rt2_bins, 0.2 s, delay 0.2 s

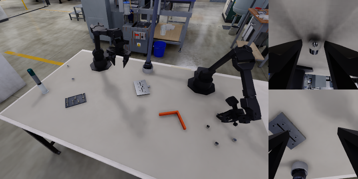R 337 -111 258, 1 -4 -100, -5 -100 4, 66. L 337 580 14, -47 -39 -79, 64 -77 0, 30. Camera 967 231 738, -66 -25 -71, -34 94 -2

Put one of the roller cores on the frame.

0 128 128 128 128 128 128 0 128 128 128 128 128 128 213
